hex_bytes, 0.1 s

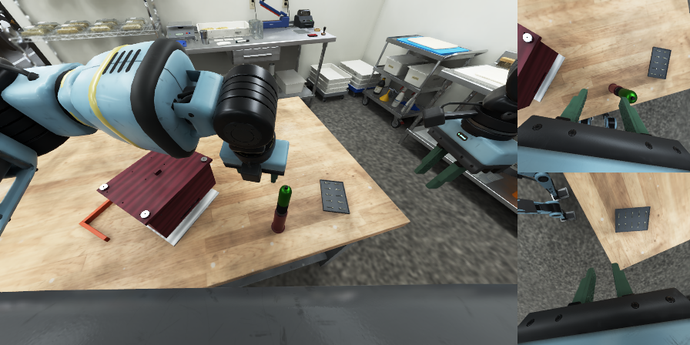R 367 290 234, 0 100 0, -2 0 100, 30. L 0 306 251, 7 95 30, 98 0 -20, 58. Base. Camera 1351, 0 77 64, 100 0 0

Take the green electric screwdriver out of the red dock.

800800800800800800B9E7B38C083479C86790479B800800800
